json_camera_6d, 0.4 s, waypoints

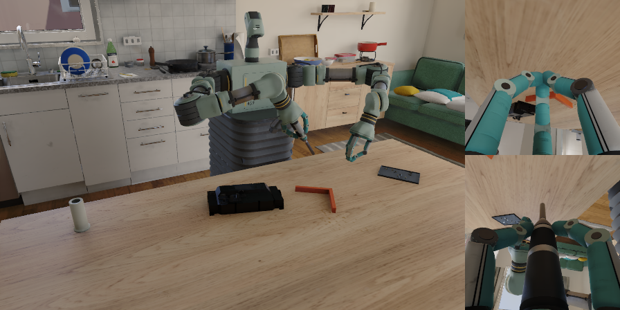R 255 -78 1216, 53 64 56, -19 -55 81, 23, tips 0 -20 145, 19 11 146, -15 9 145. L 471 11 1320, -37 91 16, 91 39 -14, 0, tips 0 7 147, 4 -3 146, -5 -3 146. Base. Camera 625, -1 -91 -41
{"right": {"position": [0.255, -0.078, 1.216], "rotation": [-0.826, 0.538, 0.169, -0.191, -0.550, 0.813], "gripper": 0.023, "thumb": [0.000, -0.020, 0.145], "index": [0.019, 0.011, 0.146], "middle": [-0.015, 0.009, 0.145]}, "left": {"position": [0.471, 0.011, 1.320], "rotation": [0.194, -0.094, 0.976, 0.908, 0.393, -0.143], "gripper": 0.000, "thumb": [0.000, 0.007, 0.147], "index": [0.004, -0.003, 0.146], "middle": [-0.005, -0.003, 0.146]}, "base": [0.000, 0.000, 0.000]}

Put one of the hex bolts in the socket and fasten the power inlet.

{"right": {"position": [0.255, -0.078, 1.216], "rotation": [-0.826, 0.537, 0.169, -0.191, -0.549, 0.814], "gripper": 0.008, "thumb": [0.000, -0.001, 0.135], "index": [-0.009, -0.007, 0.127], "middle": [0.008, -0.005, 0.130]}, "left": {"position": [0.371, 0.006, 1.320], "rotation": [-0.350, -0.336, 0.874, 0.787, 0.401, 0.469], "gripper": 0.014, "thumb": [0.000, -0.011, 0.136], "index": [-0.015, 0.009, 0.131], "middle": [0.015, 0.009, 0.132]}, "base": [0.000, 0.000, 0.000]}
